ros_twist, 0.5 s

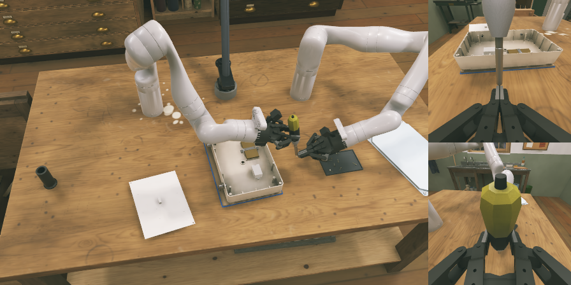R 424 152 193, -6 95 -31, 100 7 2, 33. L 423 227 61, 0 -89 -45, -100 0 0, 0. Camera 1148 -214 1131, -61 8 -79, 14 99 0

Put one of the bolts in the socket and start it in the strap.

right_twist: {linear: {x: 0.000, y: 0.000, z: 0.000}, angular: {x: 0.00, y: 0.00, z: 0.00}}
right_gripper: {position: 0.024}
left_twist: {linear: {x: 0.000, y: -0.001, z: -0.002}, angular: {x: 0.01, y: 0.00, z: 0.00}}
left_gripper: {position: 0.013}
